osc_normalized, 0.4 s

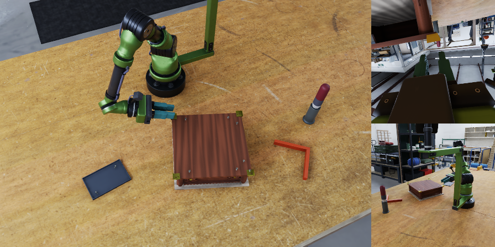R 247 -78 130, 32 91 -25, -94 34 0, 24. Camera 943 -341 1097, -53 24 -81, 41 91 1

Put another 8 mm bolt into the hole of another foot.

[-0.002, -0.004, 0.013, 0.000, 0.000, 0.000, 0.50]
